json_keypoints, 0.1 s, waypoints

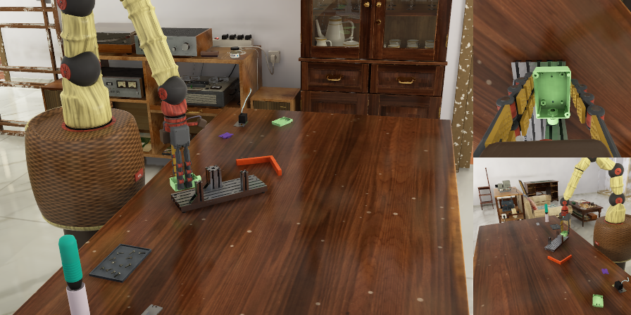R 432 -177 82, 0 0 -100, -67 74 0, 50. Base. Camera 1055 -1627 809, -27 88 -39, 96 27 -4
{"arm": {"points": [432.3, -177.7, 202.2, 455.7, -203.2, 82.2, 409.0, -151.4, 82.3]}, "base": [0.0, 0.0, 0.000]}

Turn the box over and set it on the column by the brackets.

{"arm": {"points": [431.7, -178.5, 185.6, 454.2, -202.4, 65.8, 411.2, -154.6, 65.5]}, "base": [0.0, 0.5, 0.000]}
